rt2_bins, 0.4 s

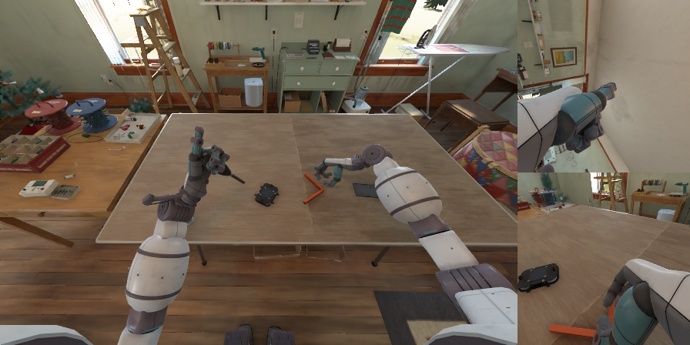R 659 -301 824, -34 41 -85, 89 44 -14, 8, tips 24 37 134, 26 77 136, 9 54 93. L 461 77 1185, -27 -79 55, -95 12 -30, 0, tips 87 -116 98, 31 -46 91, 7 -42 82. Base. Head 0 50. Camera 160 0 1492, 64 0 -77, 0 -100 0

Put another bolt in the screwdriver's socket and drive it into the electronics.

0 128 58 124 109 108 83 255 129 135 123 130 116 122 128 128 124 147 186 147 90 114 140 255 128 128 128 128 128 128 128 128 128 128 128 128 128 128
